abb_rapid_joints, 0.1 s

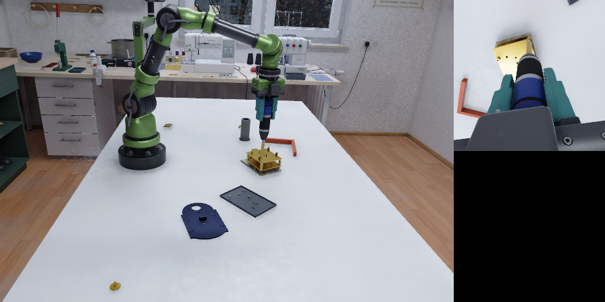R joints 32 21 25 88 -35 87 36, 421 -102 216, 0 -1 -100, -93 -38 0, 35. Camera 222 -1189 571, 7 91 -41, 100 -5 4
MoveAbsJ [32.3,20.5,24.6,88.3,-34.5,86.7,36.2], vmax, fine, tool0;
g_MoveTo 34.9;

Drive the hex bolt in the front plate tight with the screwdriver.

MoveAbsJ [32.5,20.5,24.7,88.3,-34.2,86.8,36.0], vmax, fine, tool0;
g_MoveTo 0.3;
